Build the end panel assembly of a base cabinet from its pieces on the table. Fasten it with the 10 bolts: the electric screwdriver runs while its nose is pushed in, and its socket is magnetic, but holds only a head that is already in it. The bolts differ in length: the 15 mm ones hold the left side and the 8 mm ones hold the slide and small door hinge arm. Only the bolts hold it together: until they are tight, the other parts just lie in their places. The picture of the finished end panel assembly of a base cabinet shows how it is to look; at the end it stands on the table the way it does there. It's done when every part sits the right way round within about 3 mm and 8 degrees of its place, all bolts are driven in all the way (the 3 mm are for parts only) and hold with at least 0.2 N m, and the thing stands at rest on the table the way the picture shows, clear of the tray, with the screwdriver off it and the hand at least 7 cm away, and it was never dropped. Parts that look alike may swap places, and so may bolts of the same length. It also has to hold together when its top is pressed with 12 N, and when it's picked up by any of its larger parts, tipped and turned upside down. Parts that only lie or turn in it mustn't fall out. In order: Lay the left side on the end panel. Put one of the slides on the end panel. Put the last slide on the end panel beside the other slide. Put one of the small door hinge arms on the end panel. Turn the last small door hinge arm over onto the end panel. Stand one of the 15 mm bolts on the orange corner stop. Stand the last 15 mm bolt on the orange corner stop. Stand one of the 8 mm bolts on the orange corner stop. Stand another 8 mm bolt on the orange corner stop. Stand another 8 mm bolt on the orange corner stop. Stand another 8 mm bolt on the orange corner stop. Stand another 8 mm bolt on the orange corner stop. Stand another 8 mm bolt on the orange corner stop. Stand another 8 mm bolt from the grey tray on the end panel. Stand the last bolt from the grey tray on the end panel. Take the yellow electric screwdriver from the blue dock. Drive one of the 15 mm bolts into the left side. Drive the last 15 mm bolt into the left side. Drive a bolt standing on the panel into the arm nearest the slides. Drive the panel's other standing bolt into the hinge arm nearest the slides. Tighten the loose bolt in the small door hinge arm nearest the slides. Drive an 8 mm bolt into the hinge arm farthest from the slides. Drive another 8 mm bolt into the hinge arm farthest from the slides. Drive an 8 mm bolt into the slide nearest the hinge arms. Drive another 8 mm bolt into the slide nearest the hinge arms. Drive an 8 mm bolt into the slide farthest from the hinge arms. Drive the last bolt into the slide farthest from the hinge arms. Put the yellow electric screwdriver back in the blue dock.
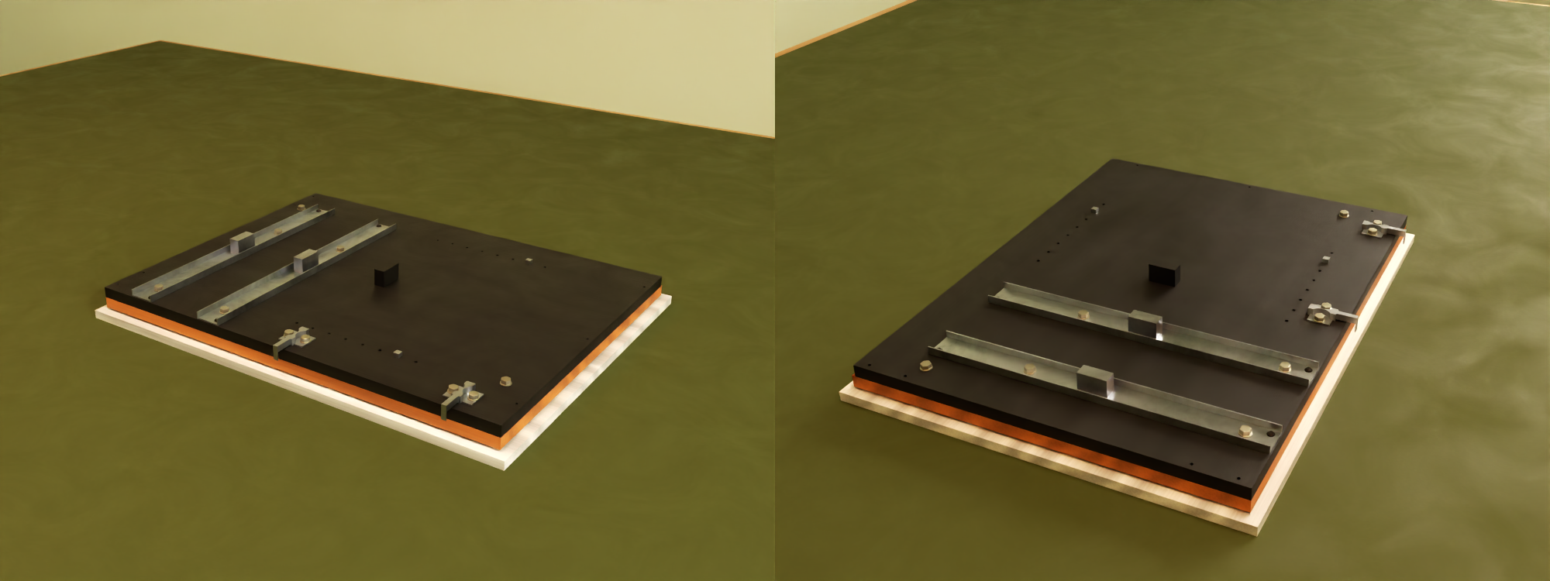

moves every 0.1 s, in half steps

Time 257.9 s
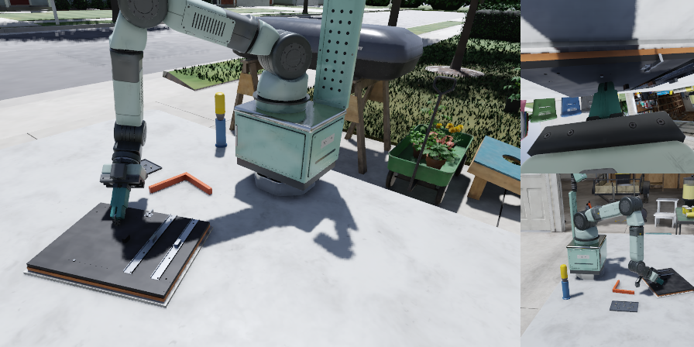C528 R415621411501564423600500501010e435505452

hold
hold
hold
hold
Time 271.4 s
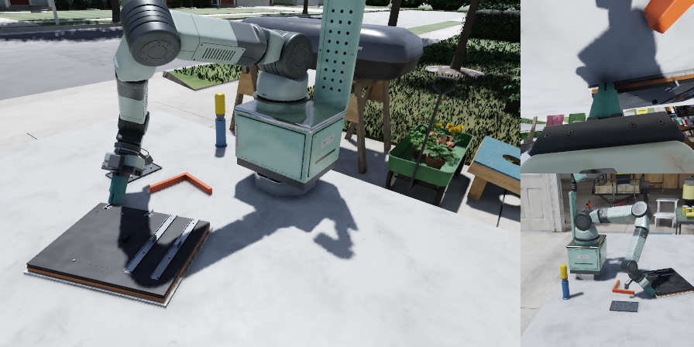C528 R404627434485578440597500476002e444519427

hold
hold
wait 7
R498500498
R498502496
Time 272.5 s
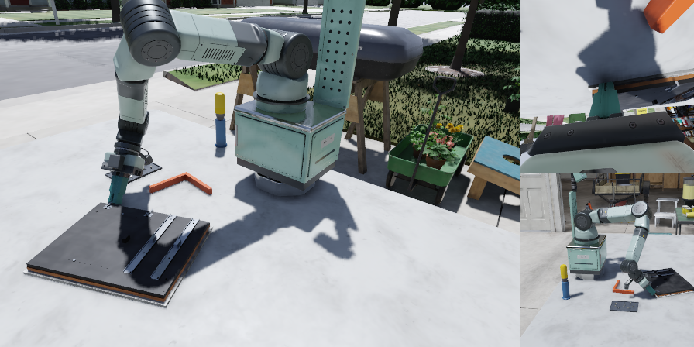C528 R404627434485579440597500476002e444518427

hold
R500500500
hold
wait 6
R500500500500500500514
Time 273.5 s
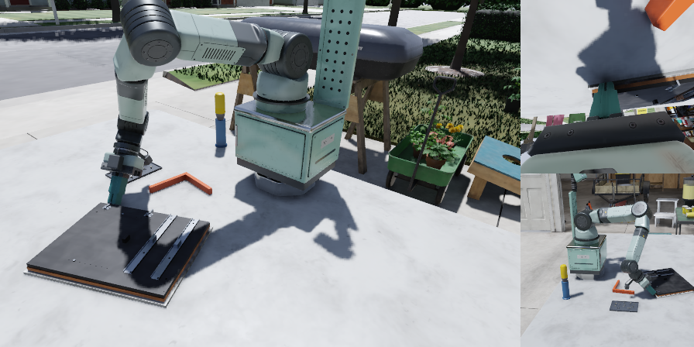C528 R403627434485579440597500476002e445518427

R500500500500500500513
hold
hold
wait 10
R500500500500500500485
